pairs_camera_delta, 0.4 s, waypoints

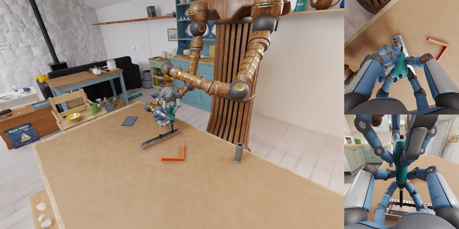R -5 33 1169, 64 33 -70, -50 87 -4, 34, tips 0 -32 173, 27 3 171, 4 22 170, -24 -5 171. L -7 -27 1132, 7 87 50, 83 23 -51, 30, tips 0 23 178, 25 0 178, 0 -26 178, -24 -1 178. Base. Camera 737, -7 -87 -49

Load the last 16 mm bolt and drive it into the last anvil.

R: position x=+2 y=+3 z=+2 rotation rx=+0.5 ry=+0.1 rz=-0.6 grip=+1 thumb thumb_x=+0 thumb_y=-1 thumb_z=+0 index index_x=+2 index_y=+0 index_z=+0 middle middle_x=+0 middle_y=+1 middle_z=+0 ring ring_x=-1 ring_y=+0 ring_z=+0 | L: position x=+0 y=+0 z=+0 rotation rx=+0.0 ry=+0.1 rz=+0.1 grip=-15 thumb thumb_x=+0 thumb_y=-30 thumb_z=-20 index index_x=-43 index_y=+0 index_z=-31 middle middle_x=+0 middle_y=+42 middle_z=-30 ring ring_x=+42 ring_y=+2 ring_z=-32
